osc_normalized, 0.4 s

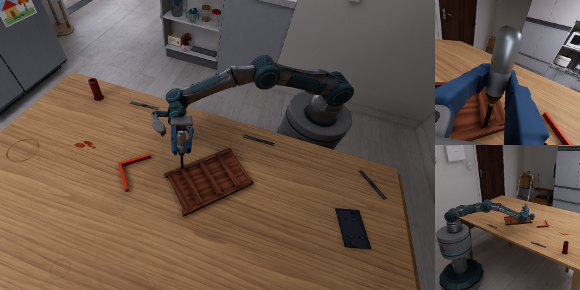R 636 -549 162, 91 41 -7, 41 -91 0, 29. Base. Camera 1111 -303 887, -60 -13 -79, -32 94 9

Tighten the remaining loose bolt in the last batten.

[0.000, 0.000, 0.000, 0.000, 0.000, 0.000, 1.00, 0.000, 0.000, 0.000]
